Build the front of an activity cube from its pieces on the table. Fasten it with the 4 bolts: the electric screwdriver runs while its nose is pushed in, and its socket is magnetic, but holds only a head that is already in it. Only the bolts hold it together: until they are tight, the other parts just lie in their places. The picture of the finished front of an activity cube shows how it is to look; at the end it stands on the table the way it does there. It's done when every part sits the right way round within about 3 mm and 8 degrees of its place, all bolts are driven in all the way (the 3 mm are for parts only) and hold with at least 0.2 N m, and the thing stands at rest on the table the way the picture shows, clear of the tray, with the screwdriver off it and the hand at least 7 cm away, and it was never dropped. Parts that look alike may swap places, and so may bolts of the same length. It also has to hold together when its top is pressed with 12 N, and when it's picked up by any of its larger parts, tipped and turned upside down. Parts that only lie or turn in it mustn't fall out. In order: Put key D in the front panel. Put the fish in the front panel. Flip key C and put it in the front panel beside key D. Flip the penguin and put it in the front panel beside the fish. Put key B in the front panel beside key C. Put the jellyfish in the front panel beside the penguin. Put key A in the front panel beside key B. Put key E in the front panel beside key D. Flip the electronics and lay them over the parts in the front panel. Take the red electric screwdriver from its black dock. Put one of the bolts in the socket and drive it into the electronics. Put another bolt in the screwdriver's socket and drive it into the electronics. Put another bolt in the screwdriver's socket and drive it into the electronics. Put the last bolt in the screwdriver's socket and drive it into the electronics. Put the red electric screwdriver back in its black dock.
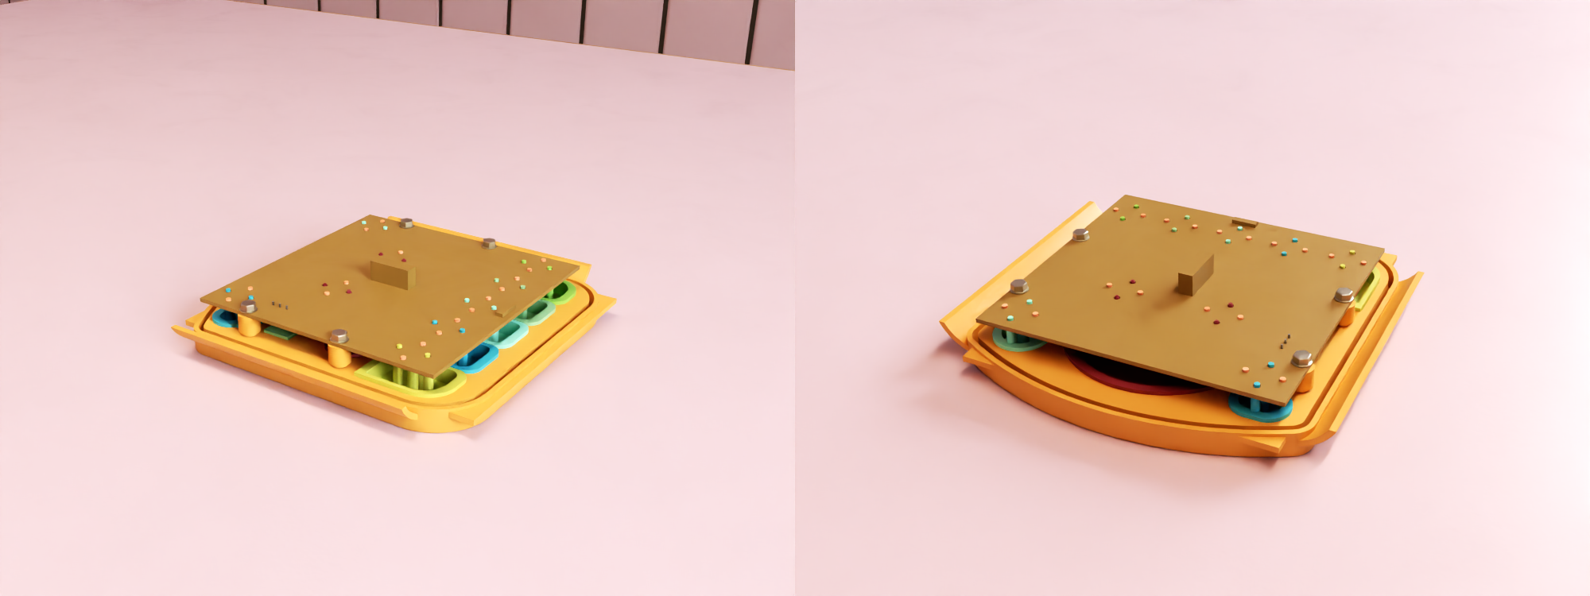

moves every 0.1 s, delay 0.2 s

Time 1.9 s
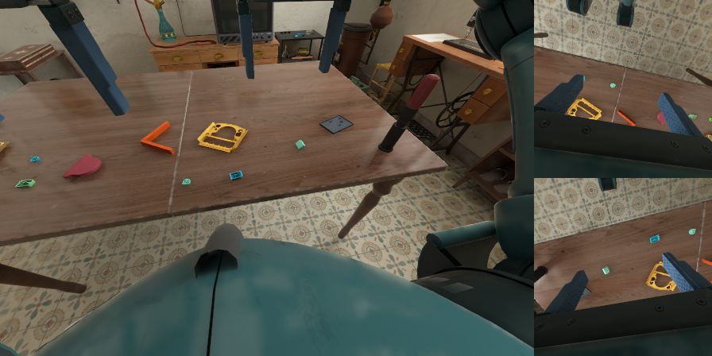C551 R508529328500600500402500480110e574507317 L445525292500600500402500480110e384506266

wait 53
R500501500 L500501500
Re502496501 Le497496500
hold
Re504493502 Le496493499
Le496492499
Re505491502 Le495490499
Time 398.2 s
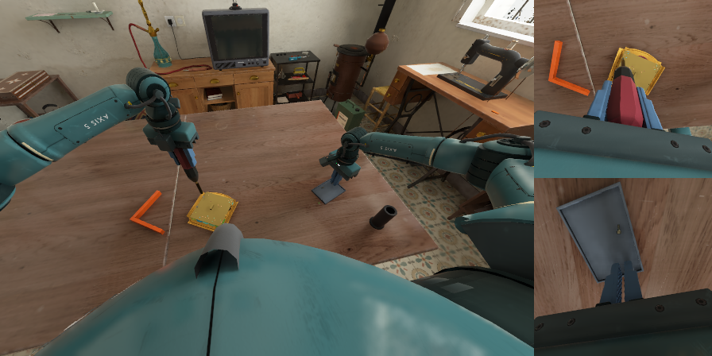C551 R567643360500600500452501588006e605557303 L440595342500600500599500485034e393549284

R500503500
R500500500
hold
hold
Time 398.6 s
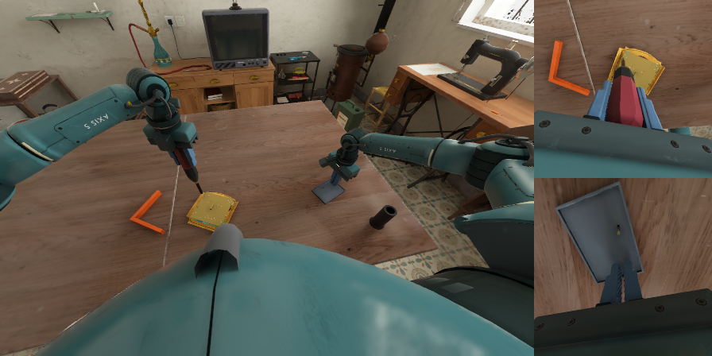C551 R567643361500600500452500588006e604557303 L440595342500600500599500485034e393549284

hold
hold
hold
hold
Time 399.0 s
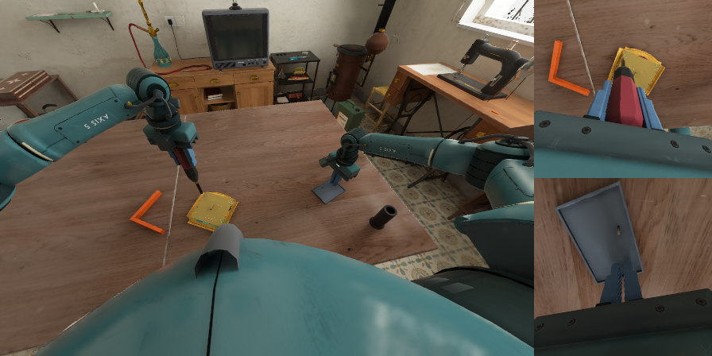C551 R567643361500600500452501588006e604557303 L440595342500600500599500485034e393549284

R500500499
R499500499
R498501498
R497501498
R497501498
R497501498
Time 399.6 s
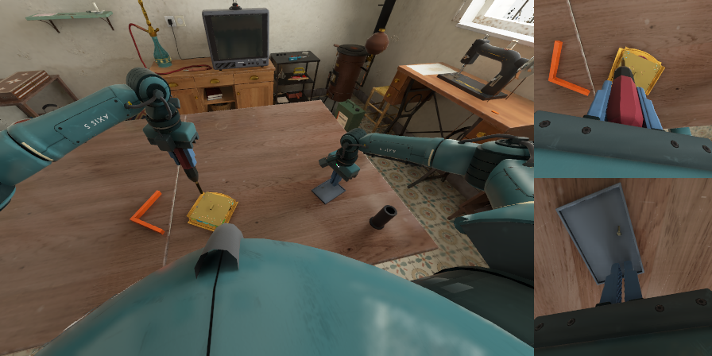C551 R567643360500600500452500588006e604557303 L440595342500600500599500485034e393549284

R497501498
R497501498
R497501498
R497501498
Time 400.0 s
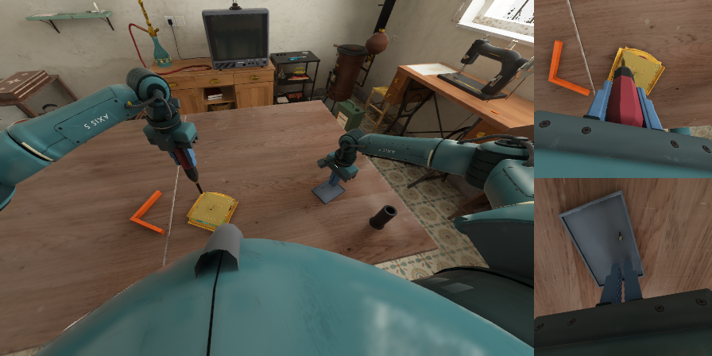C551 R566643359500600500452500588006e604557303 L440595342500600500599500485034e393549284

R497501498
hold
hold
R500501500
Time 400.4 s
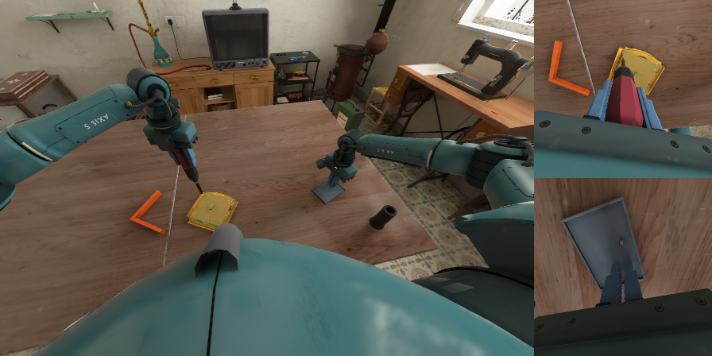C551 R564643359500600500452500588006e604557303 L440595342500600500599500485034e393549284

hold
Re501508496
hold
hold
